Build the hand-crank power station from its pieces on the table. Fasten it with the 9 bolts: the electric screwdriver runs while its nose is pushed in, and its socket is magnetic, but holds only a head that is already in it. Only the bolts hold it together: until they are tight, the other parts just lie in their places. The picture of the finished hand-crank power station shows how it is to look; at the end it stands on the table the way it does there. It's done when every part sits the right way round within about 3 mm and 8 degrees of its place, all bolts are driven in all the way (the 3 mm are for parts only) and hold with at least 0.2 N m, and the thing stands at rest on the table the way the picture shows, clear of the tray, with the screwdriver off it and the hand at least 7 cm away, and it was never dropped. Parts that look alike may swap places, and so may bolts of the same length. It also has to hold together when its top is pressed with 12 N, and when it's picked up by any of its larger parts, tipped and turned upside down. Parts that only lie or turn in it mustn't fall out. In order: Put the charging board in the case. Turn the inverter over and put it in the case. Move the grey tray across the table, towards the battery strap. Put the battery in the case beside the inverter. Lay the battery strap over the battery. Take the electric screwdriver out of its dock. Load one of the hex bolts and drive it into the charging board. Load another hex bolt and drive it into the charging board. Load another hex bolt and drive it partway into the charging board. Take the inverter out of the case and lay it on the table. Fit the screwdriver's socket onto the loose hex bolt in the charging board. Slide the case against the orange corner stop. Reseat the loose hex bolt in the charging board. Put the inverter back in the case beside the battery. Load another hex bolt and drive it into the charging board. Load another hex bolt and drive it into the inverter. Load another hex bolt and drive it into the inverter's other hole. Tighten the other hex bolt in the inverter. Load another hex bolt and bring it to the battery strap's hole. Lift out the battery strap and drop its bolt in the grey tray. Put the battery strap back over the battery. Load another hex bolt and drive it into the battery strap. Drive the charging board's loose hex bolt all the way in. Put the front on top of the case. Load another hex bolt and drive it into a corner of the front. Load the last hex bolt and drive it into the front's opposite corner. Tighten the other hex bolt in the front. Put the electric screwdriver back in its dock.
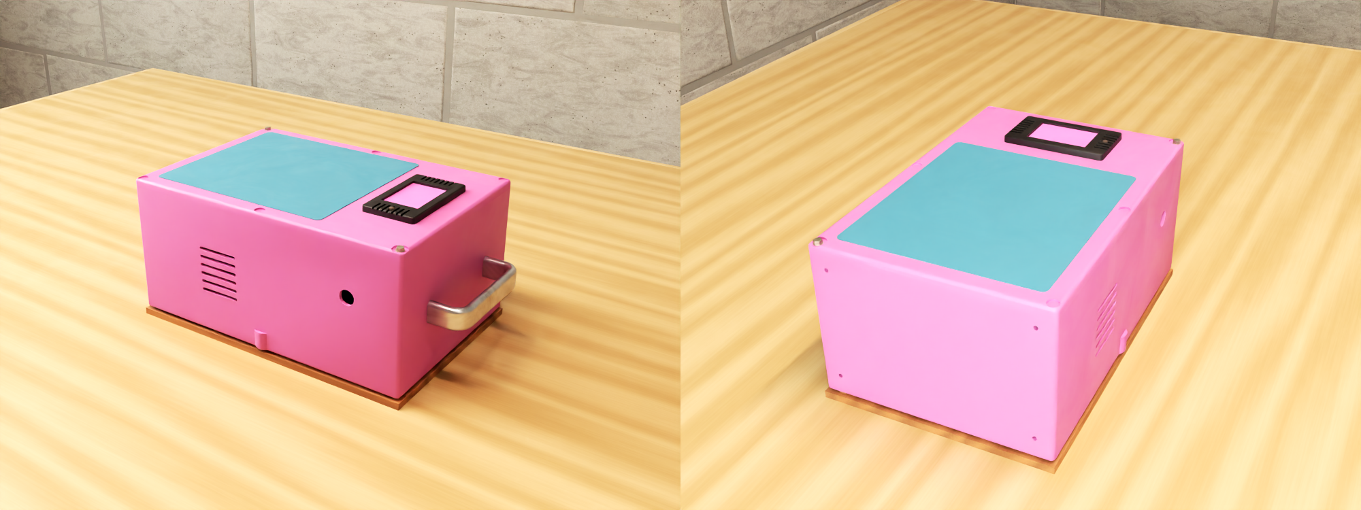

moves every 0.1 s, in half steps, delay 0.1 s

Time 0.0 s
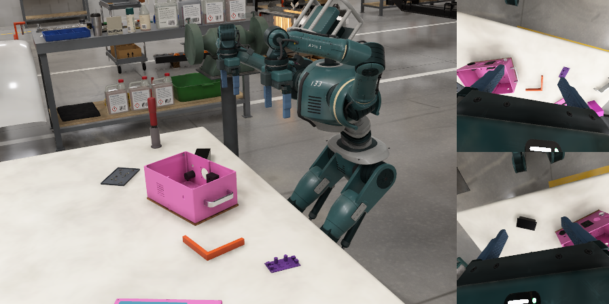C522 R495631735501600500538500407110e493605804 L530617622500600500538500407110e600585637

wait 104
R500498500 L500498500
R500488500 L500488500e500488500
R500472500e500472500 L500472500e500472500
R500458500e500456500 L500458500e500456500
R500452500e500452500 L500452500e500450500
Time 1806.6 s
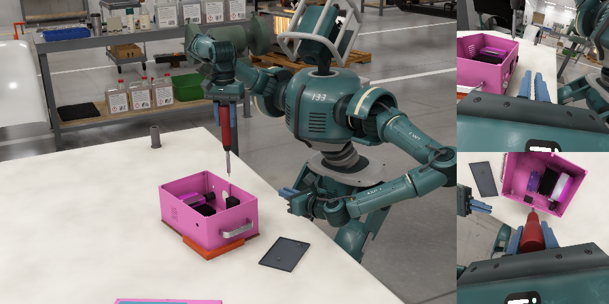C522 R489626620500600498406500534034e472581694 L531671597442509581581500558009e632637554

R426514541e478518549
R447532528
R467550517
R486566507500500500500
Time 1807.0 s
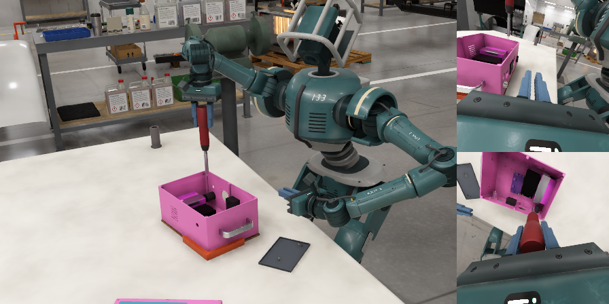C522 R473630628499600497406500534034e466586704 L531671597442509581581500558009e632637554

R494572502
R498570500
R500562500
R502550500e494514498
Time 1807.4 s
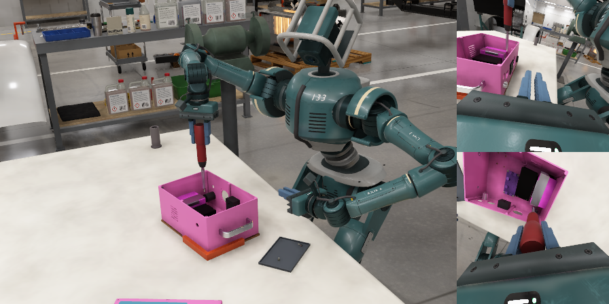C522 R471645629499600497406500534034e463592706 L531671597442509581581500558009e632637554

R502540500
R500528500
R500518500
R500508500
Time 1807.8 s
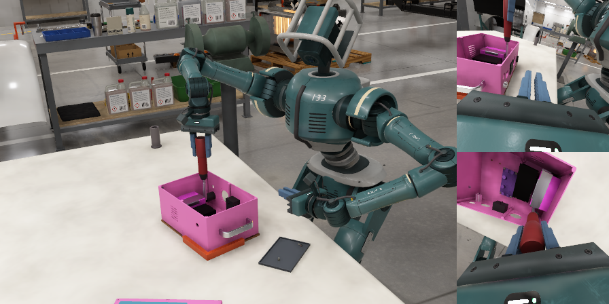C522 R471655629499600497406500534034e461595705 L531671597442509581581500558009e632637554

hold
hold
hold
hold
hold
R500498500
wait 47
R498500500
R496502498
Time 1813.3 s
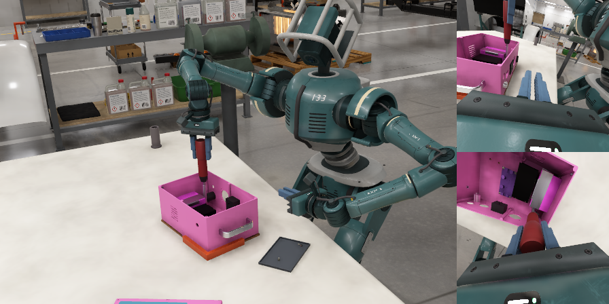C522 R471656629499600497406500534034e461596705 L531671597442509581581500558009e632637554

R496504498
R498506500
R498506500
R498504500
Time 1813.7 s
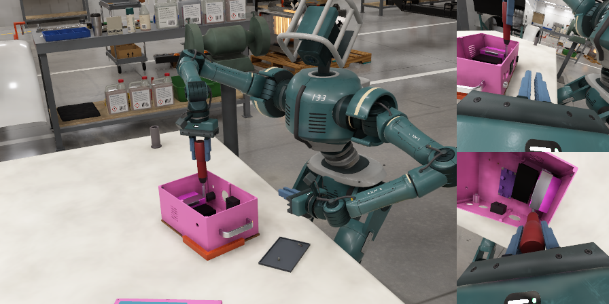C522 R471657629499600498406500534034e461596705 L531671597442509581581500558009e632637554

R498502500
R500502500
R500502500
R500502498
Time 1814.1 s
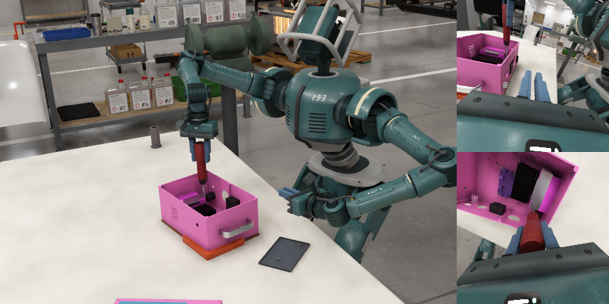C522 R470658629499600498406500534034e461597705 L531671597442509581581500558009e632637554

R500502498
R498504500
R498504500
R498504500
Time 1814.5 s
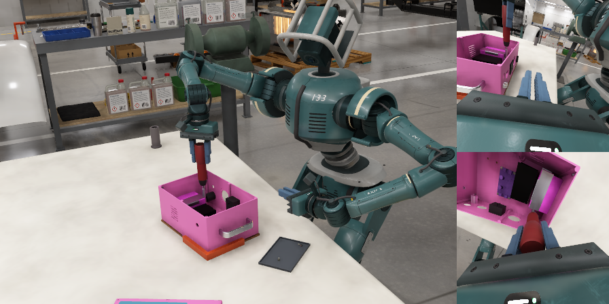C522 R470659629499600498406500534034e460597705 L531671597442509581581500558009e632637554

hold
R498502500
R498504500
R500504500
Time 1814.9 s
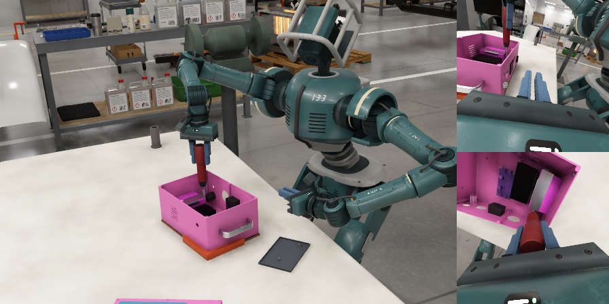C522 R470660629499600498406500534034e460598705 L531671597442509581581500558009e632637554

R500498500
hold
hold
hold
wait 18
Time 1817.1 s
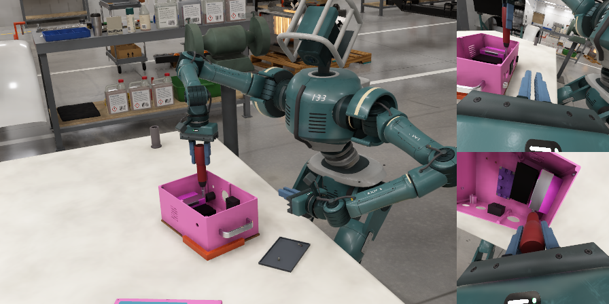C522 R470660629499600498406500534034e460598705 L531671597442509581581500558009e632637554

hold
hold
hold
hold
hold
hold
hold
hold
hold
hold
hold
hold
hold
hold
hold
hold
hold
hold
hold
hold
hold
hold
hold
hold
hold
hold
hold
hold
hold
hold
hold
hold
hold
hold
hold
hold
hold
hold
hold
hold
hold
hold
hold
hold
hold
hold
hold
hold
hold
hold
hold
hold
hold
hold
hold
hold
hold
hold
hold
hold
R502496498
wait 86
R500500500
R500504500
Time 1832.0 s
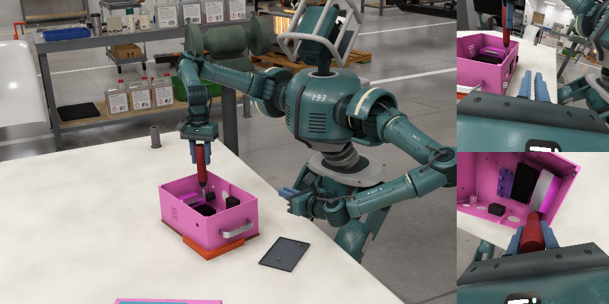C522 R470660628499600498406500534034e460598704 L531671597442509581581500558009e632637554

R498506500
R498508500
R498510500
hold
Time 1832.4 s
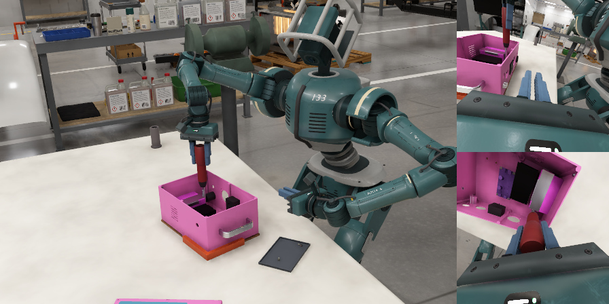C522 R470660628499600498406500534034e460598704 L531671598442509581581500558009e632637554

hold
hold
hold
hold
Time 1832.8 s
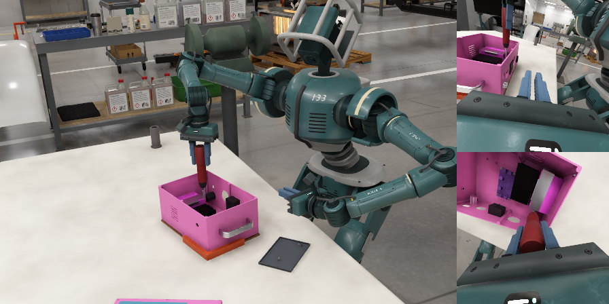C522 R470661628499600497406500534034e460598705 L531671597442509581581500558009e632637554

R500504502
R500498502
hold
R500500504
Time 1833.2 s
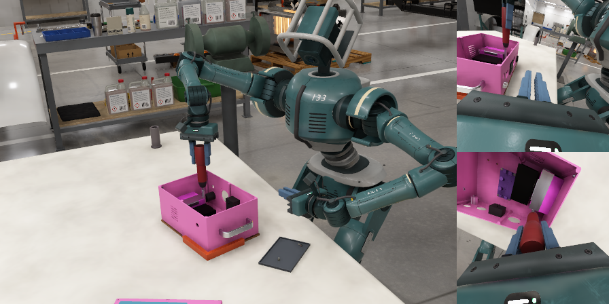C522 R470660628499600496406500534034e460598705 L531671597442509581581500558009e632637554

hold
hold
hold
hold
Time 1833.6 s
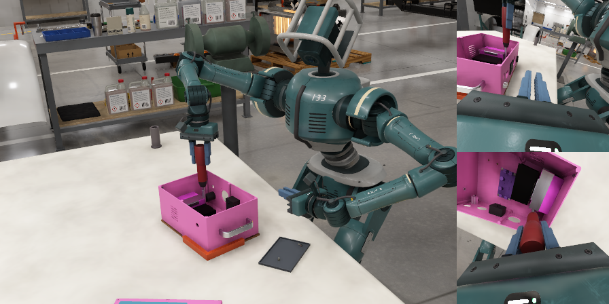C522 R470660628499600496406501534034e460598705 L531671597442509581581500558009e632637554

hold
hold
hold
hold
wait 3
